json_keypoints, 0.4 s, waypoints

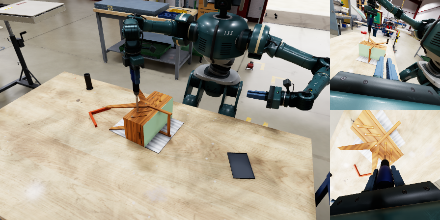R 564 -230 342, 0 0 -100, 56 83 0, 35. L 396 249 306, 0 -99 -13, -100 0 0, 9. Base. Camera 1315 269 860, -72 -34 -61, -43 90 1
{"right": {"points": [564.1, -230.8, 462.3, 548.4, -253.0, 342.2, 579.1, -207.8, 342.3]}, "left": {"points": [395.8, 367.8, 321.3, 381.5, 248.8, 305.6, 410.6, 248.9, 305.6]}, "base": [0.0, 0.0, 0.000]}

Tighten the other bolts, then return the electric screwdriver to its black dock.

{"right": {"points": [561.0, -230.4, 467.1, 554.8, -238.7, 347.1, 566.7, -221.3, 347.1]}, "left": {"points": [395.9, 367.9, 320.9, 381.4, 248.9, 305.3, 411.0, 248.9, 305.3]}, "base": [-0.1, -0.2, 0.000]}
